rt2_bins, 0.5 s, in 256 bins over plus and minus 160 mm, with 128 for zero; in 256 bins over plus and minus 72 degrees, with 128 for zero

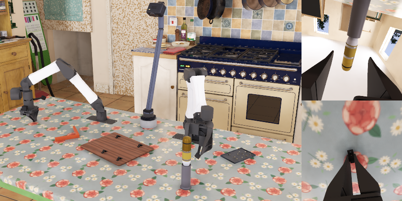R 284 -640 779, 2 0 -100, -21 98 0, 11. L 437 470 892, 100 5 -4, -5 100 -1, 75. Camera 1764 1012 1600, -83 -47 -32, -49 87 -1

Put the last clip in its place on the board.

0 152 152 157 127 127 124 227 128 128 128 128 128 128 1
